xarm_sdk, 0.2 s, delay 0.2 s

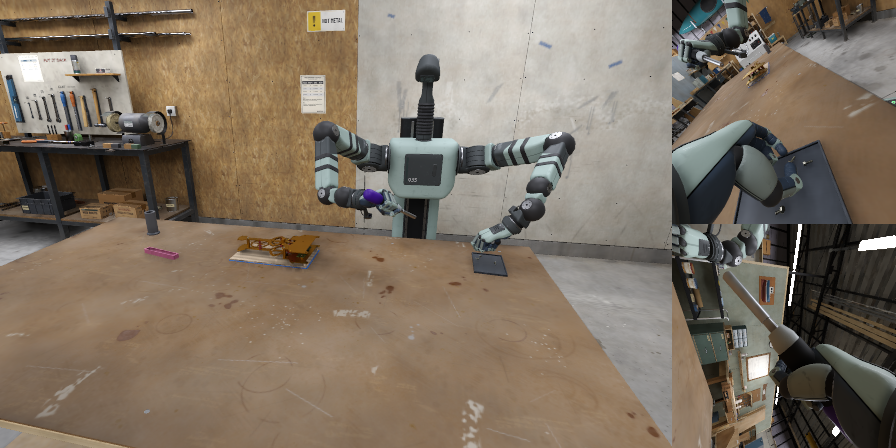R 596 -112 197, 77 47 -43, 1 67 74, 0, tips 30 53 86, 17 30 59, 5 29 58, -8 26 54. L 430 187 29, -24 -10 -97, -19 98 -5, 5, tips 14 -27 91, 15 -52 92, 6 -37 63, -8 -34 55. Base. Camera 1588 -126 526, -93 -14 -34, -15 99 0
right.set_servo_cartesian([596.3, -112.1, 197.1, 120.3, 31.0, 137.9])
right.set_gripper_position(0)
right.move_thumb(29.9, 53.5, 85.9)
right.move_index(16.5, 30.1, 58.7)
right.move_middle(5.0, 29.3, 58.1)
right.move_ring(-7.6, 26.3, 54.3)
left.set_servo_cartesian([430.2, 187.4, 28.8, -177.0, -14.6, -169.5])
left.set_gripper_position(57)
left.move_thumb(14.5, -26.7, 90.7)
left.move_index(15.0, -52.4, 91.5)
left.move_middle(5.6, -37.0, 62.6)
left.move_ring(-8.4, -33.8, 55.2)
base.move(0.0, 0.0, 0.0)

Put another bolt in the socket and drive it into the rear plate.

right.set_servo_cartesian([598.0, -101.9, 196.6, 119.1, 30.1, 139.0])
right.move_thumb(27.9, 56.5, 85.0)
right.move_index(17.7, 38.1, 47.1)
right.move_middle(5.5, 37.5, 47.4)
right.move_ring(-8.5, 35.5, 42.6)
left.set_servo_cartesian([430.4, 188.2, 24.1, -177.0, -14.6, -169.4])
left.set_gripper_position(59)
left.move_thumb(14.5, -26.5, 90.7)
left.move_index(15.0, -52.8, 91.5)
left.move_middle(5.6, -37.0, 62.7)
left.move_ring(-8.4, -33.8, 54.7)
base.move(0.0, -0.1, 0.0)
